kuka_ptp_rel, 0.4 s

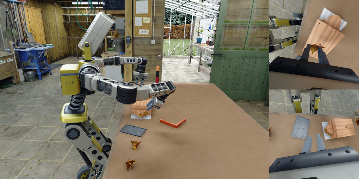R joints 87 61 -94 92 -50 88 36, 390 -231 171, -38 54 -75, 25 84 48, 18. L joints 86 38 -81 99 100 -94 -33, 421 124 182, -16 -13 -98, 98 -10 -14, 27. Torso joints 374. Base. Camera 65 -1239 646, 22 92 -32, 97 -23 0

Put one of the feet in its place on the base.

R: PTP_REL {A1 -5.65, A2 11.67, A3 3.30, A4 2.72, A5 -4.96, A6 2.97, A7 -41.96}
L: PTP_REL {A1 -1.08, A2 9.93, A3 -0.96, A4 9.71, A5 -7.86, A6 0.51, A7 -11.01}
L: GRIP(16.8)
